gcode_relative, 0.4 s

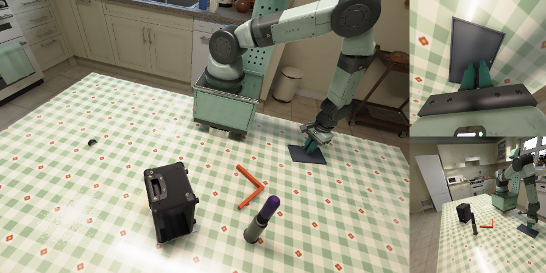R 40 399 24, 0 0 -100, -77 -64 0, 12. Camera 764 76 651, -70 -14 -70, -28 95 9

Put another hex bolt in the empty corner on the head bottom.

G91 G1 X0.6 Y-0.8 Z-5.4
